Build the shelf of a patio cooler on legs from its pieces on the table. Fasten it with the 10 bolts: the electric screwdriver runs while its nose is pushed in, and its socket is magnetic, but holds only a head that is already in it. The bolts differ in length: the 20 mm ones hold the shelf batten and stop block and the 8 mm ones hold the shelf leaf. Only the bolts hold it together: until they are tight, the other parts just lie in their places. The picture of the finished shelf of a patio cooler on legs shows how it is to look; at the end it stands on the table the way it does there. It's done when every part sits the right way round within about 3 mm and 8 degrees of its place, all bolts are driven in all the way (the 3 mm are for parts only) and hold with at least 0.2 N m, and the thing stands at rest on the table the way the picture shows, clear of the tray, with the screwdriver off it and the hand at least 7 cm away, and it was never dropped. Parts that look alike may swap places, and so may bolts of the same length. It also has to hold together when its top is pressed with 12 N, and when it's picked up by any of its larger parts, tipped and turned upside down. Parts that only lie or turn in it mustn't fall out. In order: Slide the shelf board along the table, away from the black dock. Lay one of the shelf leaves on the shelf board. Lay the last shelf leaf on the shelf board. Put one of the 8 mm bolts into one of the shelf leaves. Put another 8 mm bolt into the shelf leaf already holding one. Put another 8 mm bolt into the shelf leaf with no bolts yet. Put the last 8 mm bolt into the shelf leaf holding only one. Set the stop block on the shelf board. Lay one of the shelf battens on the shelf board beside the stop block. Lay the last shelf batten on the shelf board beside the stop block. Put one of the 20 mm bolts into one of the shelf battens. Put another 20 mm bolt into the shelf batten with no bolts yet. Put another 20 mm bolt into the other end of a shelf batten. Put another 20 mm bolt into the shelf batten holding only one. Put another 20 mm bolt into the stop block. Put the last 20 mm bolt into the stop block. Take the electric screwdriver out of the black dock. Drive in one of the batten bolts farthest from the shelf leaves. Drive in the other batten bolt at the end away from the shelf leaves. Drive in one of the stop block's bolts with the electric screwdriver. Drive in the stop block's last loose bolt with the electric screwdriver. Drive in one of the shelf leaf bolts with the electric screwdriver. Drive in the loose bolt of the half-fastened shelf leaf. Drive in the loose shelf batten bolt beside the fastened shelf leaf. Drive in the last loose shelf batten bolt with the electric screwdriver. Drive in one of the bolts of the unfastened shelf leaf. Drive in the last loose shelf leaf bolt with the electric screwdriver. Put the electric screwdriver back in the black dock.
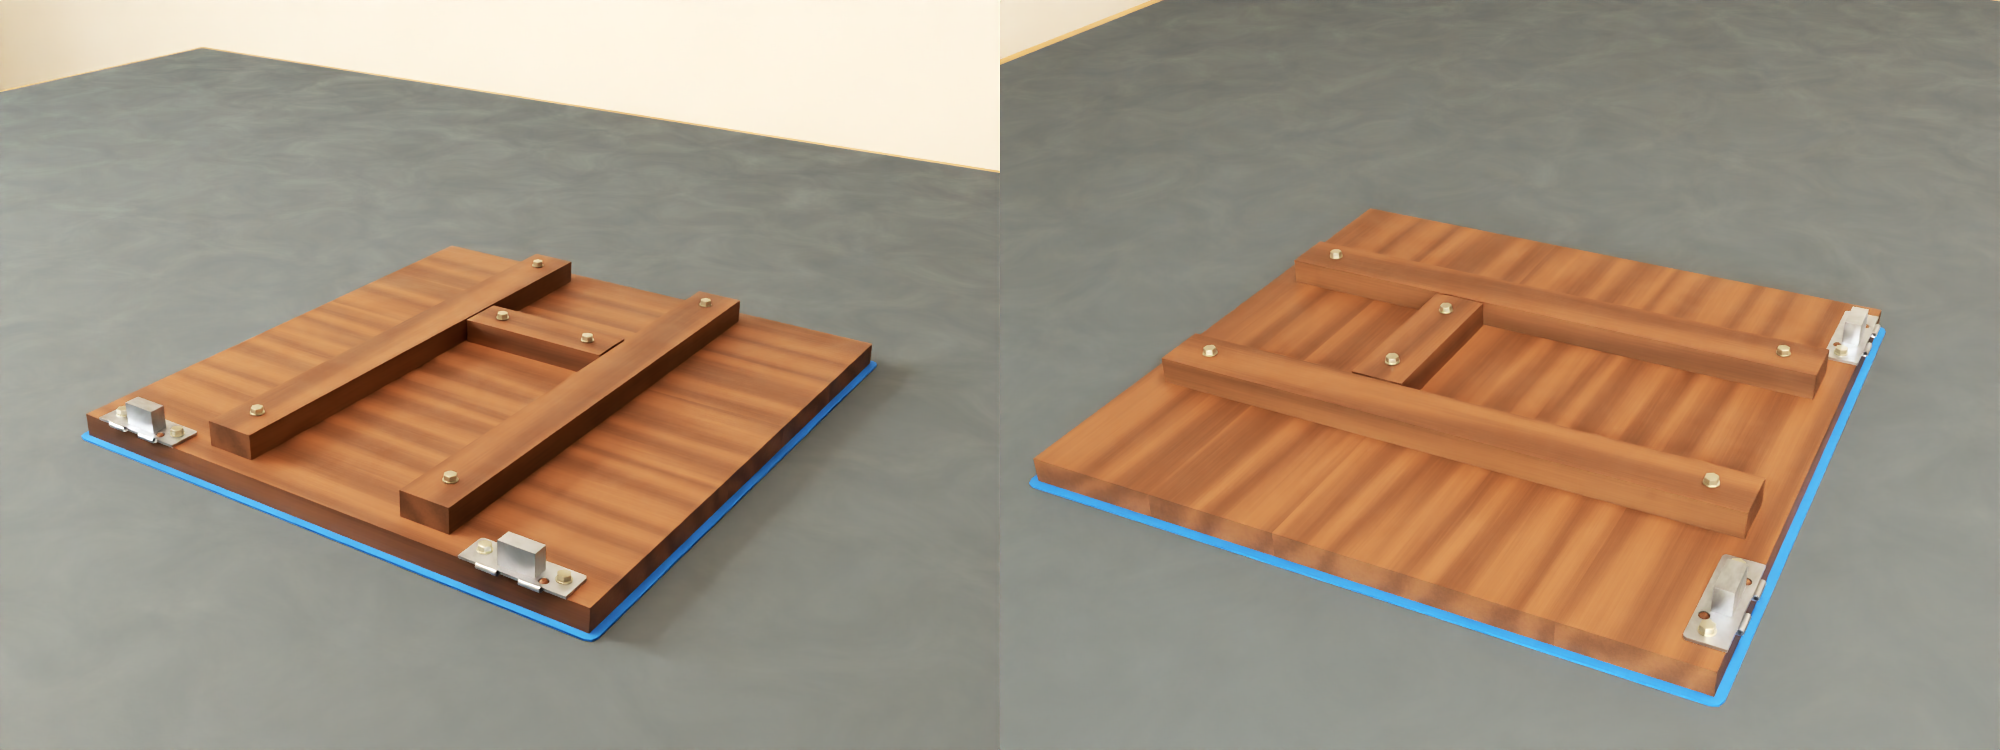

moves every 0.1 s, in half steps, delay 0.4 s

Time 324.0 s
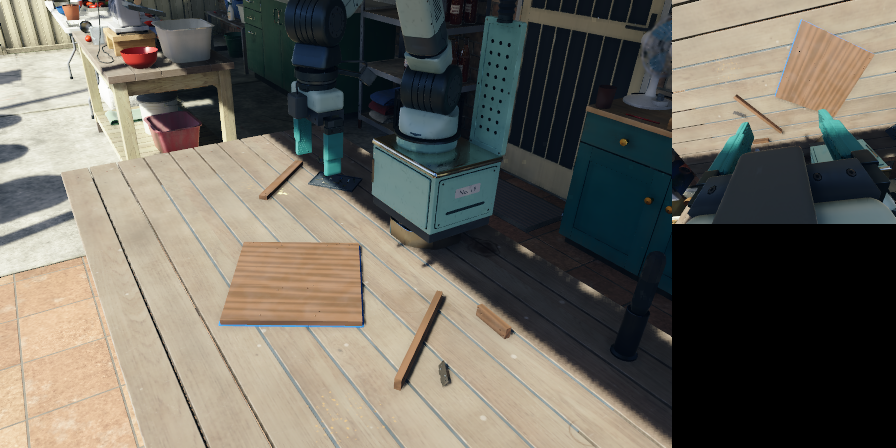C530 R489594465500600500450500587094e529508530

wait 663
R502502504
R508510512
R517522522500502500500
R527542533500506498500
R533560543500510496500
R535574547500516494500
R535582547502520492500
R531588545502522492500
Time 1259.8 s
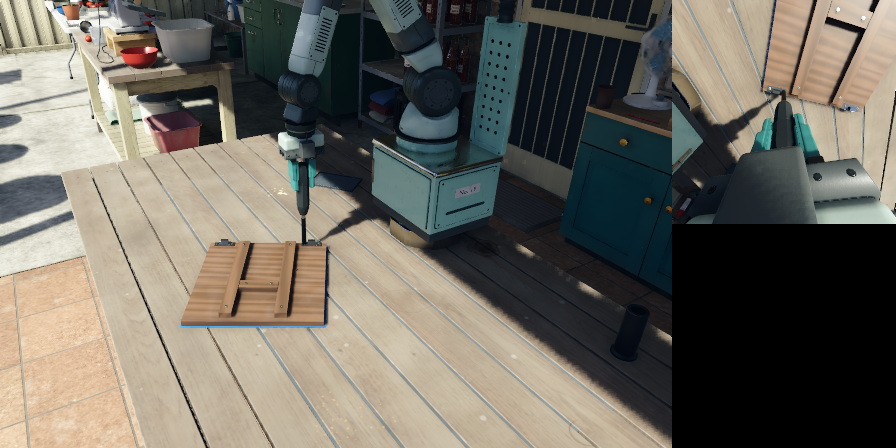C530 R477641537500600499409500459030e508510559

R502506500
hold
hold
R502506500
R502508500
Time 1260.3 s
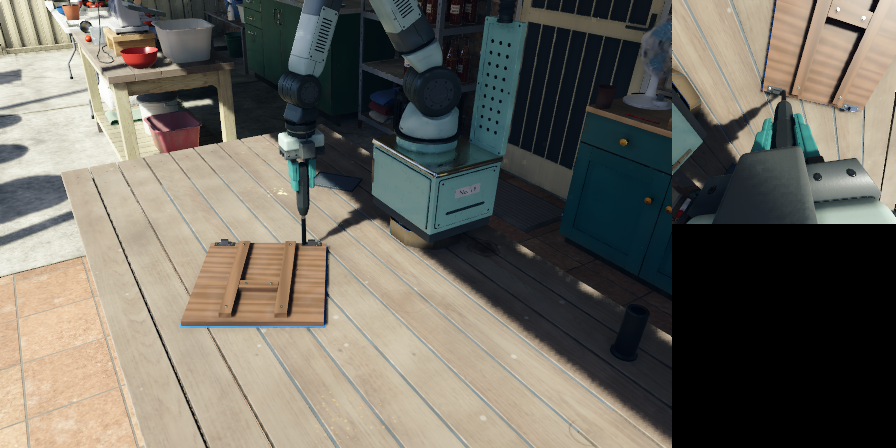C530 R477641537500600499409499459030e508510559

hold
hold
hold
R502508500
hold
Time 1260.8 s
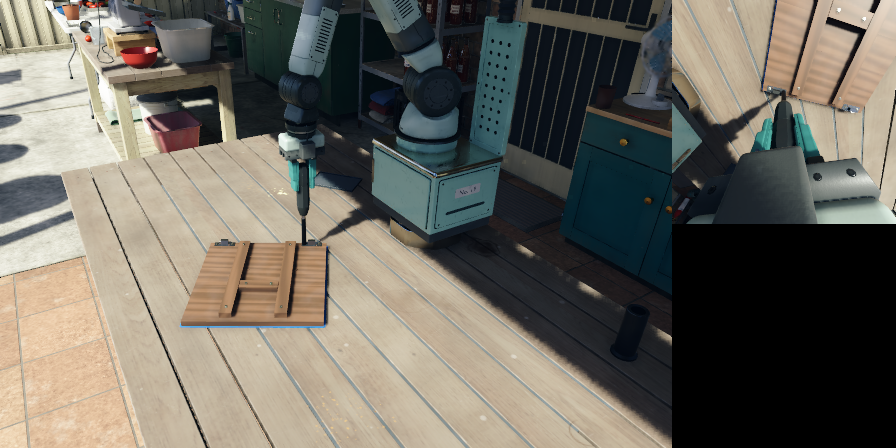C530 R477641537500600499409499459030e508510559

hold
hold
hold
hold
hold
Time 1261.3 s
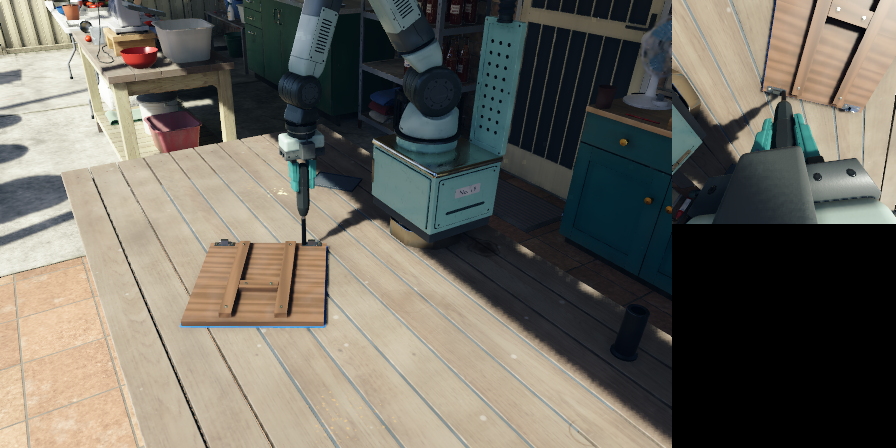C530 R477641537500600499409499459030e508510559

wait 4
R502502500
R502488500
R510478502
R528478501
R542480501
R550488501
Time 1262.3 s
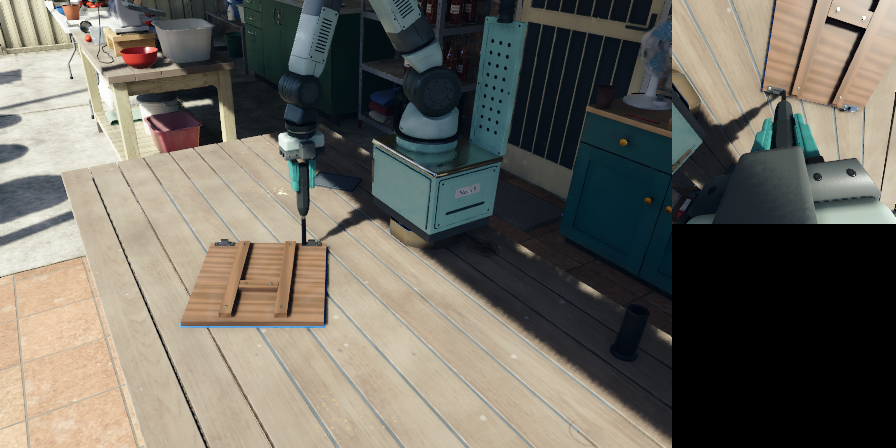C530 R477640537500600499409499459030e509509559

R534496501
R518504502
R506508500
R502508500
R500504500
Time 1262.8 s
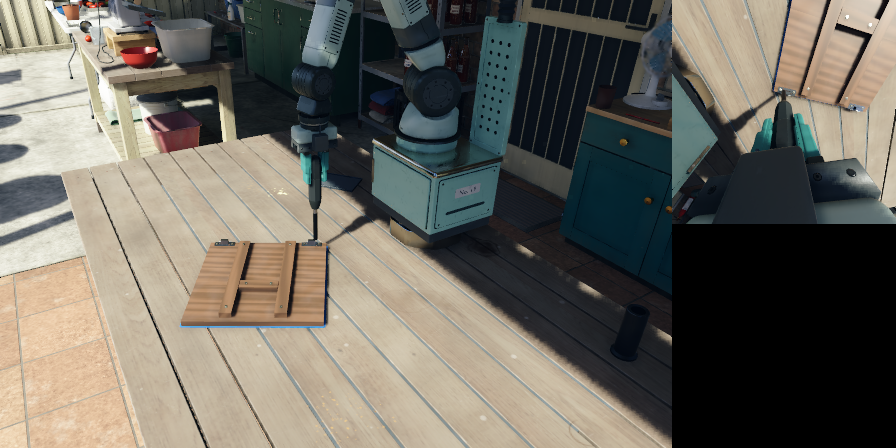C530 R485636537500600499409499459030e515506560

hold
hold
hold
hold
hold
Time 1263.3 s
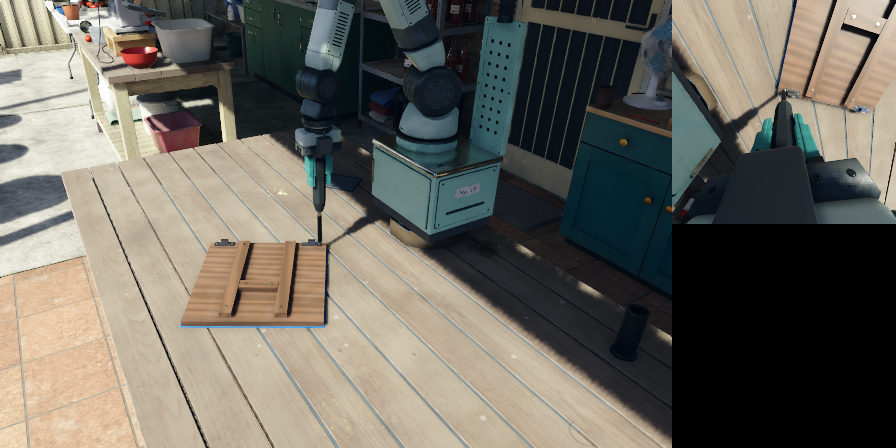C530 R486638538500600499409500460030e515506559

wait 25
R500500500
R500502498
R500502498
R500502500
R500502502
R500504502
hold
R500504500
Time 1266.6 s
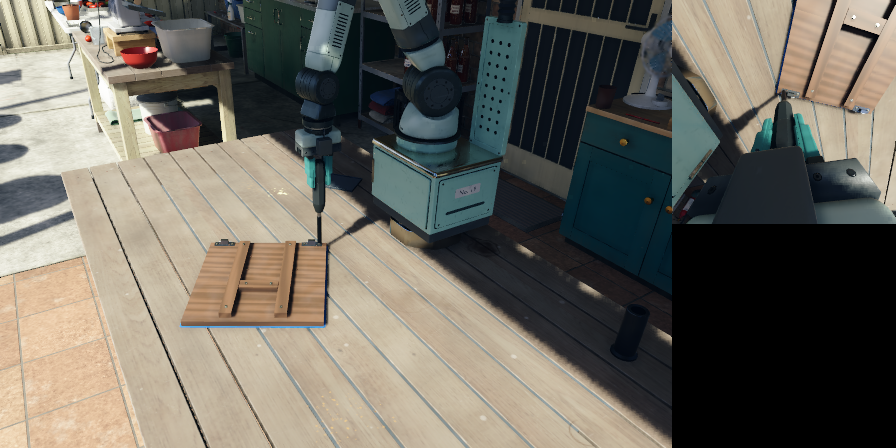C530 R486639537500600499409499459030e514506559

R500504500
R502506500
R502506500
hold
R500506500
